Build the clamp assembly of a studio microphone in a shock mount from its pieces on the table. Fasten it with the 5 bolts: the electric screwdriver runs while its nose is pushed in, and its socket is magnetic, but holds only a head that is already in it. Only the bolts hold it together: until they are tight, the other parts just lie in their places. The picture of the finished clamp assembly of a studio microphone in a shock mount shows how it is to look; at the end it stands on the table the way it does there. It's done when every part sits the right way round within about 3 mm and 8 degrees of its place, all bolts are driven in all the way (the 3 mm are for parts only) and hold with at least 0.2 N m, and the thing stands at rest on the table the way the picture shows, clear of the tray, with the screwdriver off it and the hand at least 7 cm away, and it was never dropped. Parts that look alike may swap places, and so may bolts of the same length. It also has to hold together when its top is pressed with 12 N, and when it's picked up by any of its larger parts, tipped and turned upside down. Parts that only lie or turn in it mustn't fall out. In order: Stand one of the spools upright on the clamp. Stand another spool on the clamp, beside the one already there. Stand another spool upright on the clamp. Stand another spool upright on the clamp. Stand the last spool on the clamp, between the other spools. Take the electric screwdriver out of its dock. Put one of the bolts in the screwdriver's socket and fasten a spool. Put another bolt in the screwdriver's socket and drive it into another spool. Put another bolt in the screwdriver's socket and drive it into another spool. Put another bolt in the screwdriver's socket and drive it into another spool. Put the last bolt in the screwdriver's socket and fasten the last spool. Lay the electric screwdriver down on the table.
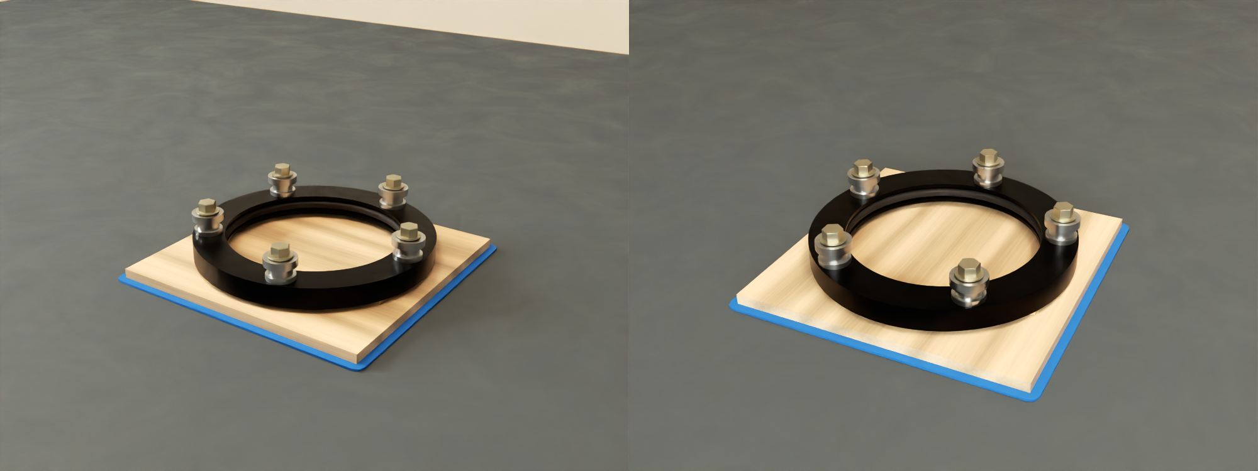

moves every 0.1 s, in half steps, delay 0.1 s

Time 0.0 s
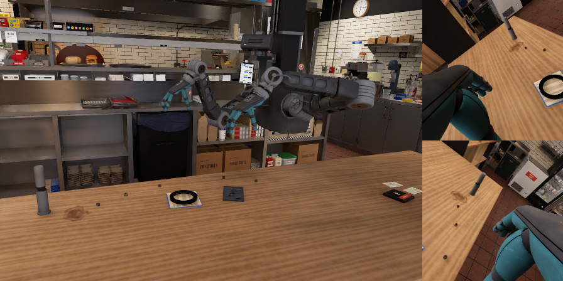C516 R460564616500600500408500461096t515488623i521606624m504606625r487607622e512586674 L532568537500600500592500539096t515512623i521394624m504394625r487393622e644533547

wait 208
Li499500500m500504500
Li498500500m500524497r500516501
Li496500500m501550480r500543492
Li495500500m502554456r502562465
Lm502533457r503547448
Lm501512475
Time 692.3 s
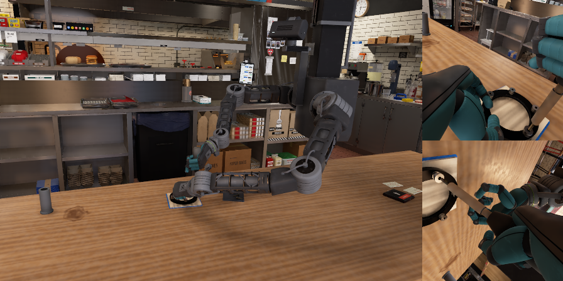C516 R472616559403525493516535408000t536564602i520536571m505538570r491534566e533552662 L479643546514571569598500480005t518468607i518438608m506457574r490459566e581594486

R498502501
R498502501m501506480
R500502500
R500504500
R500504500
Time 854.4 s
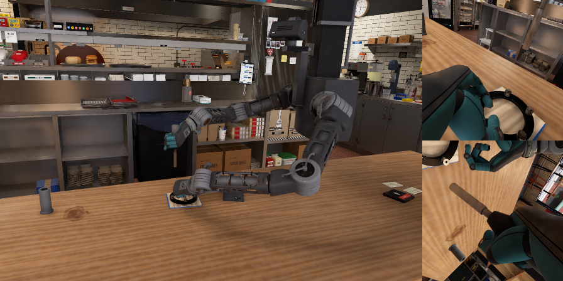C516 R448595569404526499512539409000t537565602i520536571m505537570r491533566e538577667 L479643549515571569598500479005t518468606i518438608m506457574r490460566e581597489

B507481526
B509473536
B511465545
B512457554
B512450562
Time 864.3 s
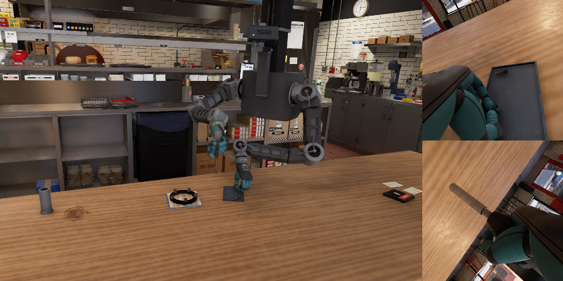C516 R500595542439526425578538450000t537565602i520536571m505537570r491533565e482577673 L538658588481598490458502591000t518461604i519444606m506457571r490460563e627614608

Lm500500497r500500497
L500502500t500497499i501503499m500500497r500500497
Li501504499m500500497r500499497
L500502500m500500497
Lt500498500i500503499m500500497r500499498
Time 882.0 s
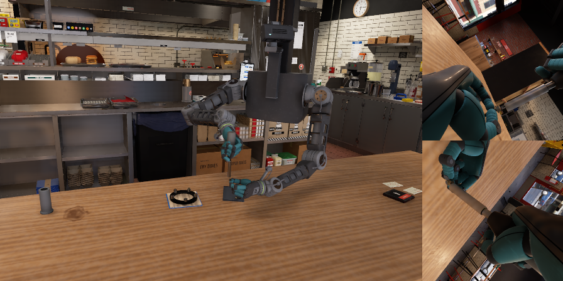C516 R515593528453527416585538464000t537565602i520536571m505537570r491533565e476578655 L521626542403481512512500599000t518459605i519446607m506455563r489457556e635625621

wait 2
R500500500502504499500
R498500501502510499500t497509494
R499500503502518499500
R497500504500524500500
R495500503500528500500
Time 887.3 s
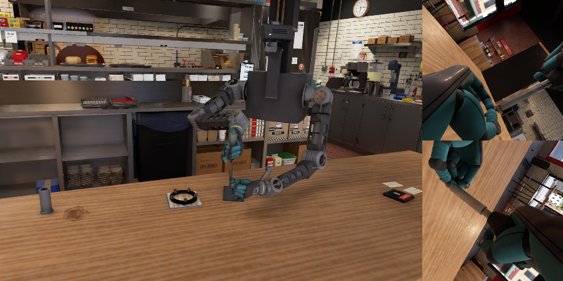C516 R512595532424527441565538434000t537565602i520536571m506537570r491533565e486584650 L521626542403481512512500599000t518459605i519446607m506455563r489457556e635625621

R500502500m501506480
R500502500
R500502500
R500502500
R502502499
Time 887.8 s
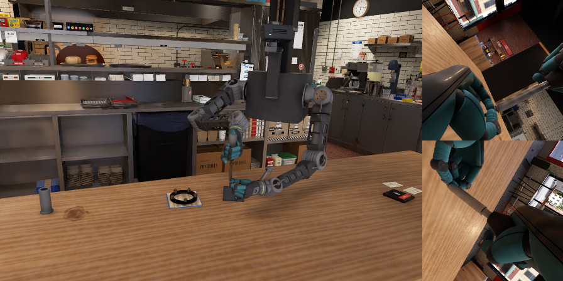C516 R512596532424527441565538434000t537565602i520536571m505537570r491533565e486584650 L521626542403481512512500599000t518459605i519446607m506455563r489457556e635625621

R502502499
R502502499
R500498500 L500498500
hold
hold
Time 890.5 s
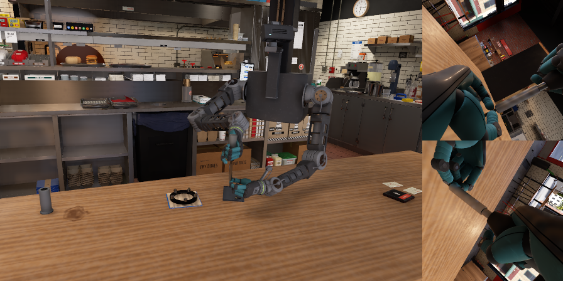C516 R512596532424527441565538434000t537565602i520536571m505537570r490533565e486585650 L521626542403481512512500599000t518463606i518442607m506456563r489457556e636625621

Lt500503500m500501509r501503507
L500500500i500499501r500501505
Lm500500502r500500504
Lm500500502
L503500501r500500502
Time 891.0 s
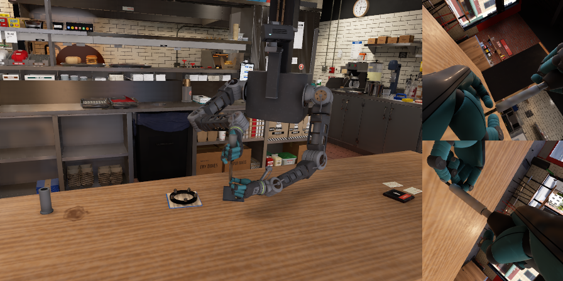C516 R512596532424527441565538434000t537565602i520536571m505537570r490533565e486585650 L521626542403481512512500599004t518467606i518438608m506457572r490460565e635625621

L507502501
Rt496509494 L511504499m500499501
R498498501 L513504496500500496500
R484498503500496500500r500509481 L506506495499500489500
R465496506500492500500 L495510498498500481500
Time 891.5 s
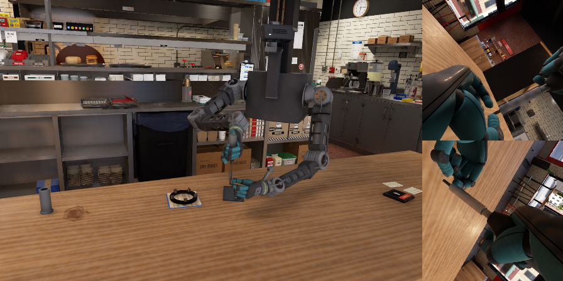C516 R511596532424527440565538434000t537565602i520536571m505537570r490533565e486585650 L524627542402484512512500599005t518467606i518438608m506457574r490460566e638625621

R440498509502488499500t497509495 L477510502496500473500
R418502511502484499500 L462512503495500467500
R404512513501482497500i502509484 L453512505496500464500
R400520518499480498500 L454512507496500464500
R402526523500480500500 L456512506495500462500
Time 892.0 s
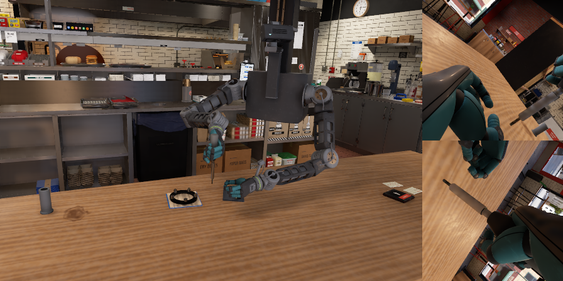C516 R492598535433527431573538444000t537565602i520536571m505537570r491533565e474582661 L515631543401512512512500599005t518467606i518438608m506456574r490460566e643619608

R407534523502480499500 L456510506497500462500
R407538519502480499500 L456510501497500462500
R405540515502480499500 L453510500495502462500e454422429
R416542514502484499500 L455510504495502462500
R426542512501486497500e488486512 L458508505495500462500
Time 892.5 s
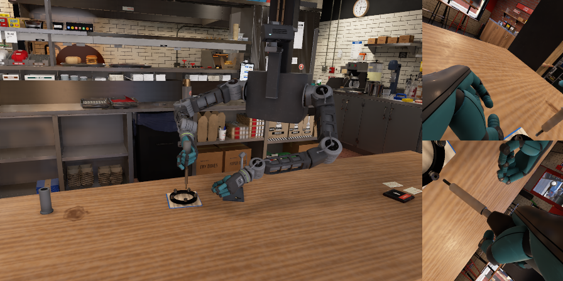C516 R465609540448527419583539459000t537565602i520536571m505537570r491533565e462573676 L502636544413548510512500599005t518467606i518438608m506456574r490460566e634598584

R446536508501488497500 L460510508496500464500
R465522506500492500500 L460510508498500468500
R484510503 L463508507499500474500
R494504501 L475504503498502481500
L490500503499502489500
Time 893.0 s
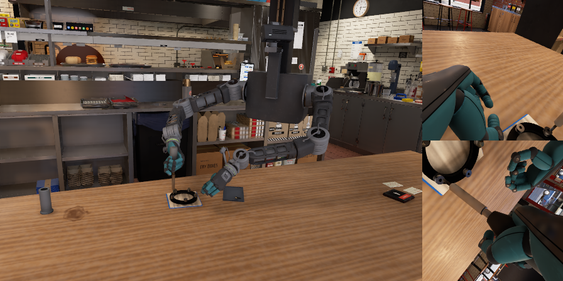C516 R456615541453527416585538465000t537565602i520536571m505537570r491533565e462575677 L494639546428568509512500599005t518467606i518438608m506456574r490460566e621589581

L498500501
hold
hold
hold
hold
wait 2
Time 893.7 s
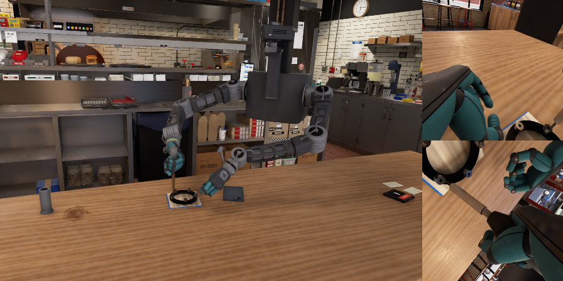C516 R456615541453527416585538465000t537565602i520536571m505537570r491533565e462575677 L493639546430571509513500599005t518467606i518438608m506456574r490460566e618587581

hold
hold
hold
hold
hold
Rr501509481
hold
hold
hold
hold
hold
Rt497509494
Ri501509483
hold
hold
hold
hold
hold
hold
hold
hold
hold
hold
hold
hold
Rr500509481
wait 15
Ri502509484
hold
hold
R499500498
R496502497
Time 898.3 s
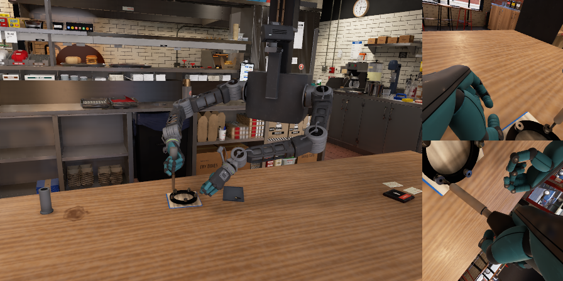C516 R456615541453527416585538465000t537565602i520536571m505537570r491533565e462575677 L493639546430571509513500599005t518467606i518438608m506456574r490460566e618587581

R496502495
R496502495
hold
R500502500
R500502500
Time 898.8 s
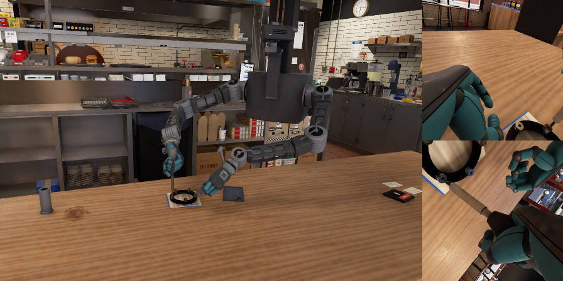C516 R456616541453527416585538465000t537565602i520536571m505537570r491533565e463576676 L493639546430571509513500599005t518467606i518438608m506456574r490460566e618587581

R500504500
R500502500502500499500
R500502500
R500504500
R500506500
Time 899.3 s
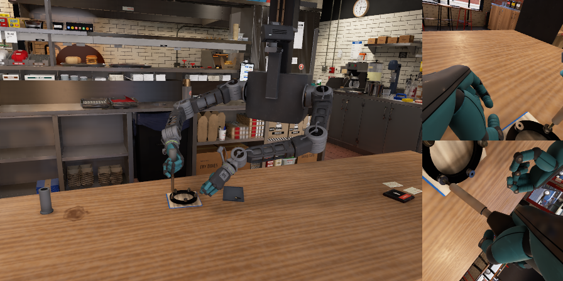C516 R456617541453527416585538465000t537565602i520536571m505537570r491533565e463576676 L493639546430571509513500599005t518467606i518438608m506456574r490460566e618587581

R500498500
hold
hold
hold
hold
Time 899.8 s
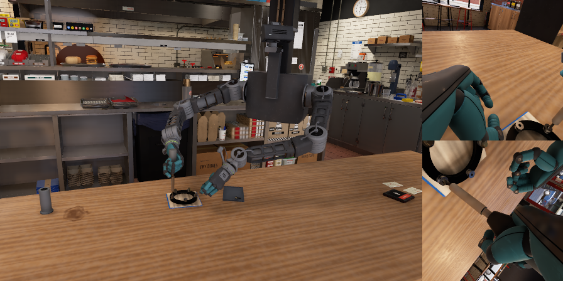C516 R456617541453528416585538465000t537565602i520536571m505537570r491533565e463576676 L493639546430571509513500599005t518467606i518438608m506456574r490460566e618587581

hold
hold
Ri501509483
hold
hold
hold
hold
hold
hold
hold
hold
hold
hold
hold
hold
hold
hold
Rt497509495
hold
hold
hold
hold
hold
hold
hold
hold
hold
hold
hold
hold
Ri502509484
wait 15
Rt496509494
hold
hold
hold
hold
hold
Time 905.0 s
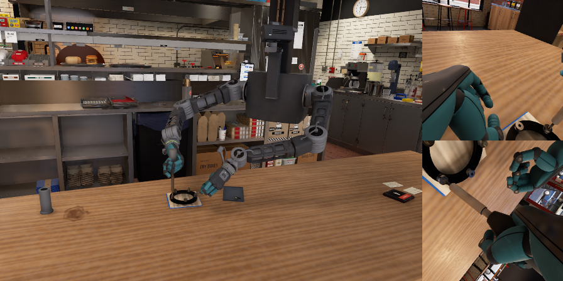C516 R456617541453527416585538465000t537565602i520536571m505537570r491533565e463576676 L493639546430571509513500599005t518467606i518438608m506456574r490460566e618587581

hold
Ri501509483
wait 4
R498498501t497509495
R498496501
R500496500
hold
R499500498
hold
R500502500
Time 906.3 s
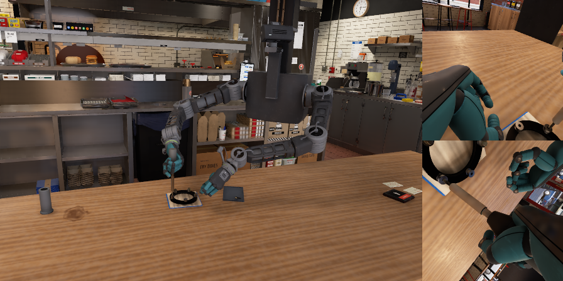C516 R456617541453527416585538465000t537565602i520536571m505537570r491533565e463576676 L493639546430571509513500599005t518467606i518438608m506456574r490460566e618587581

R500504500
R498506501
R497508499
R500498500
hold
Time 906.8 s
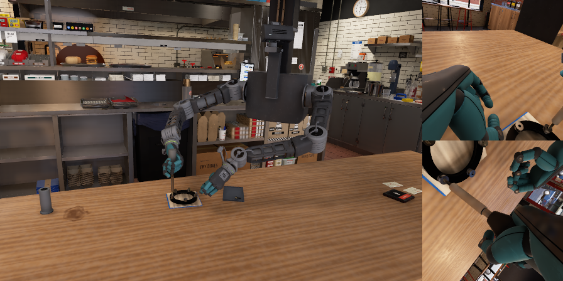C516 R455617541453528416586538465000t537565602i520536571m505537570r491533565e463577676 L493639546430571509513500599005t518467606i518438608m506456574r490460566e618587581

hold
Rr501509481
hold
hold
hold
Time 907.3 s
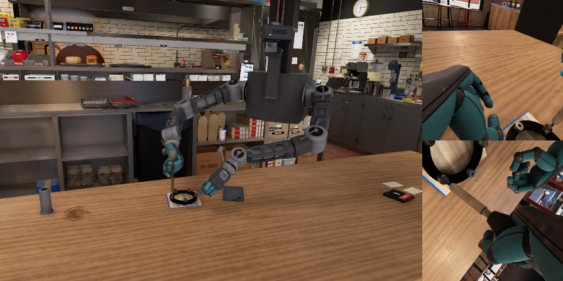C516 R456617541453527416585538465000t537565602i520536571m505537570r491533565e463576676 L493639546430571509513500599005t518467606i518438608m506456574r490460566e618587581

hold
Rt497509494
Ri502509484
hold
hold
hold
hold
hold
hold
hold
hold
hold
hold
Rm501506481r500509481
hold
hold
hold
hold
hold
hold
hold
hold
hold
Ri501509483
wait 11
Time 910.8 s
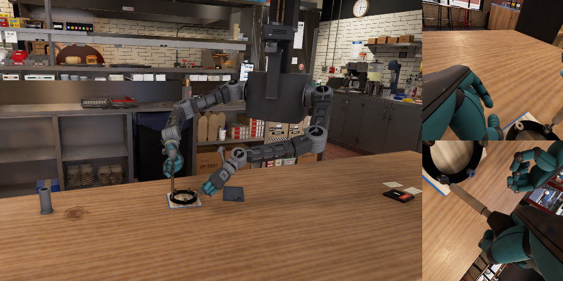C516 R456617541453527416585538465000t537565602i520536571m505537570r491533565e463576676 L493639546430571509513500599005t518467606i518438608m506456574r490460566e618587581

hold
hold
hold
hold
hold
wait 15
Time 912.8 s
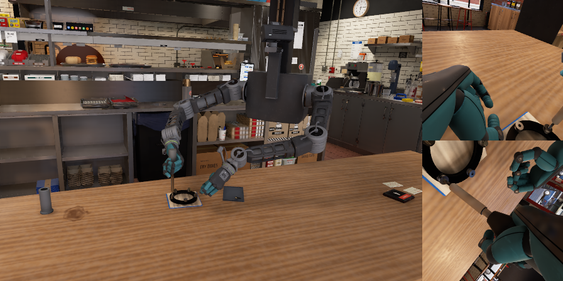C516 R456617541453527416585538465000t537565602i520536571m505537570r491533565e463576676 L493639546430571509513500599005t518467606i518438608m506456574r490460566e618587581

R498500501i502509484
R498498501
R498496501
R500494500
R501496497
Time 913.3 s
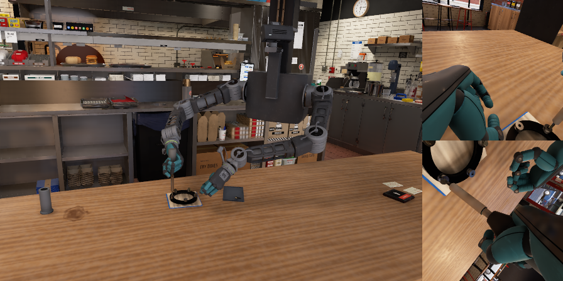C516 R455617541453527416585538465000t537565602i520536571m505537570r491533565e463576676 L493639546430571509513500599005t518467606i518438608m506456574r490460566e618587581

hold
R499502498
hold
R500504500
hold
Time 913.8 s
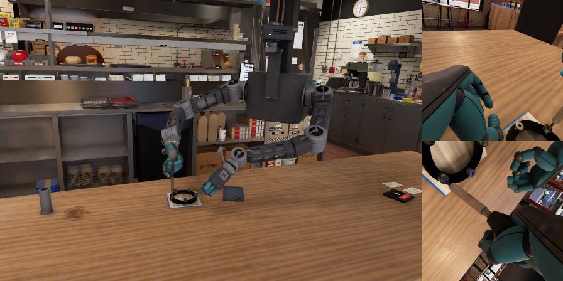C516 R455617541453527416585538465000t537565602i520536571m505537570r491533565e463576676 L493639546430571509513500599005t518467606i518438608m506456574r490460566e618587581

R500498500
hold
hold
hold
R497498499
hold
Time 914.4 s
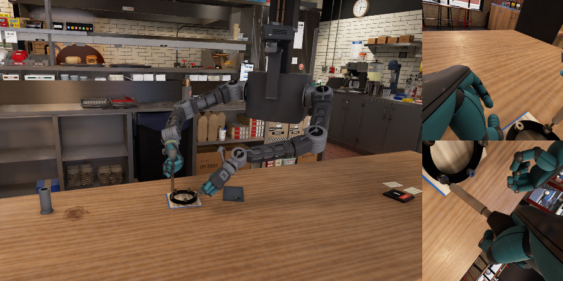C516 R455617541453527416585538465000t537565602i520536571m505537570r491533565e463577676 L493639546430571509513500599005t518467606i518438608m506456574r490460566e618587581

hold
hold
hold
Rt496509495
hold
Ri501509483
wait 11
Rt497509494
hold
hold
hold
hold
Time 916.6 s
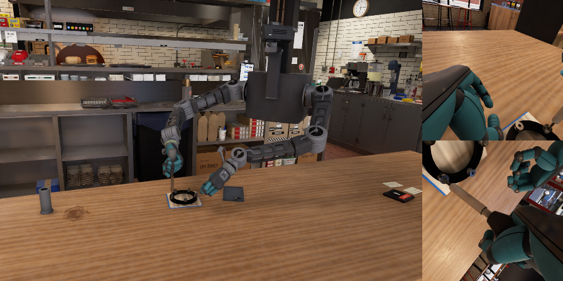C516 R455617541453527416585538465000t537565602i520536571m505537570r491533565e463577676 L493639546430571509513500599005t518467606i518438608m506456574r490460566e618587581

hold
hold
hold
hold
hold
hold
hold
hold
hold
Ri502509484
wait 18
Ri501509483
hold
hold
hold
hold
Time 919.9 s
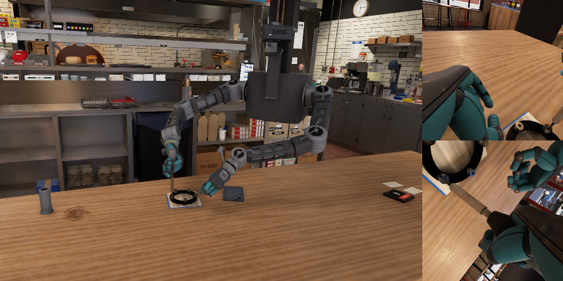C516 R455617541453527416585538465000t537565602i520536571m505537570r491533565e463577676 L493639546430571509513500599005t518467606i518438608m506456574r490460566e618587581

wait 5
R498498501
hold
R498496501
R500498500i502509483
hold
R503502501
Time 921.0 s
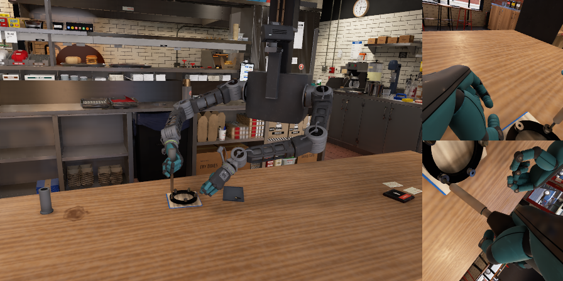C516 R455617541453527416585538465000t537565602i520536571m505537570r491533565e463576676 L493639546430571509513500599005t518467606i518438608m506456574r490460566e618587581

hold
R500502500
R498502501
R500498500
hold
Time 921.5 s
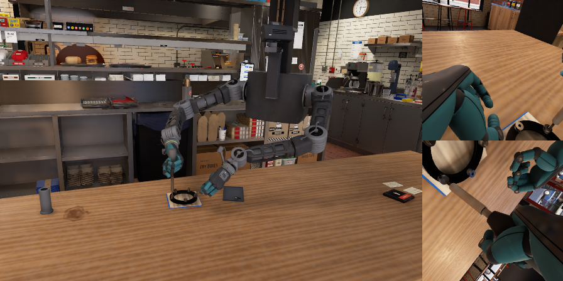C516 R455617541453527416585538465000t537565602i520536571m505537570r491533565e463577676 L493639546430571509513500599005t518467606i518438608m506456574r490460566e618587581

hold
hold
hold
Rr499509481
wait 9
Rr500509481
hold
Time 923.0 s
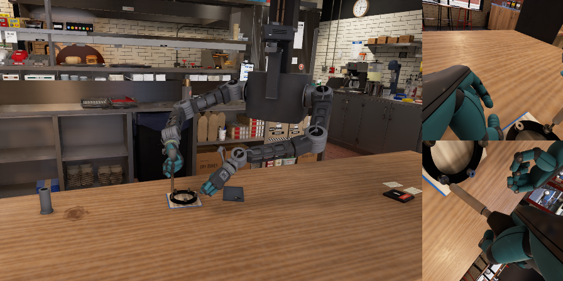C516 R455617541453527416585538465000t537565602i520536571m505537570r491533565e463577676 L493639546430571509513500599005t518467606i518438608m506456574r490460566e618587581

hold
hold
hold
hold
hold
hold
hold
hold
hold
hold
hold
Ri501509484
hold
hold
hold
Rt498509495
hold
hold
hold
hold
Rt497509494
hold
hold
hold
Rt496509495
hold
hold
hold
hold
hold
hold
hold
hold
Ri502509483
Rt497509494
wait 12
R499496498
hold
R501496497
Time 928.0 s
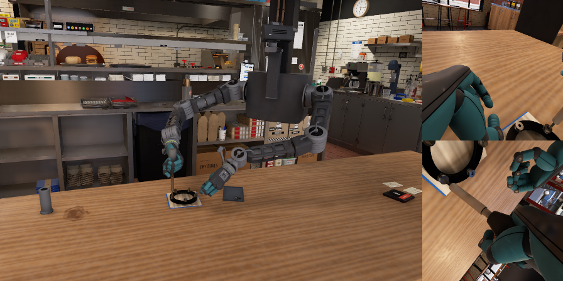C516 R455617541453527416585538465000t537565602i520536571m505537570r491533565e463577676 L493639546430571509513500599005t518467606i518438608m506456574r490460566e618587581

R501498497
R501502497
hold
R498502501
R498502501
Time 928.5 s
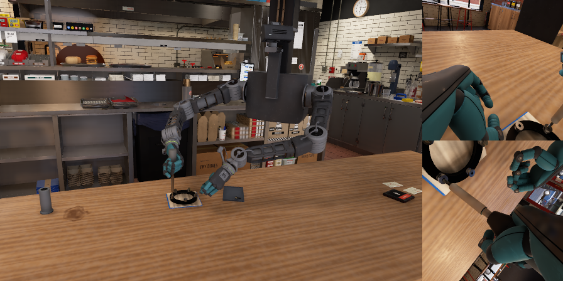C516 R456617540453527416585538465000t537565602i520536571m505537570r491533565e463577676 L493639546430571509513500599005t518467606i518438608m506456574r490460566e618587581

R498504501
R500504500
R502504499
R501504497t496509495
R501506497
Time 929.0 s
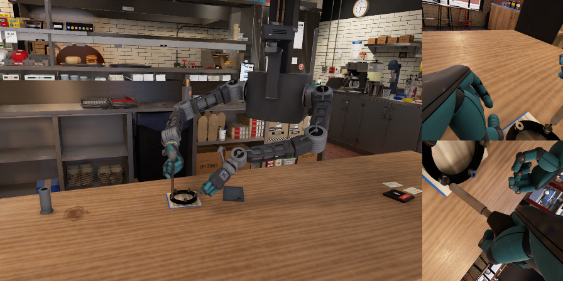C516 R456618540453527416585538465000t537565602i520536571m505537570r491533565e463577676 L493639546430571509513500599005t518467606i518438608m506456574r490460566e618587581

R500504500
R500504500
R499506498
R499508498
R499506498
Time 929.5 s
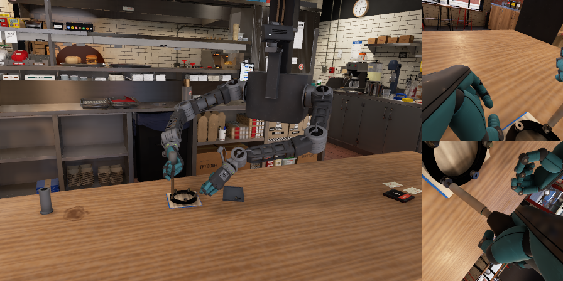C516 R456620540453527416585538465000t537565602i520536571m505537570r491533565e464578675 L493639546430571509513500599005t518467606i518438608m506456574r490460566e618587581

R500506500
R500506500
R500498500
R500498500t497509494
Ri501509484
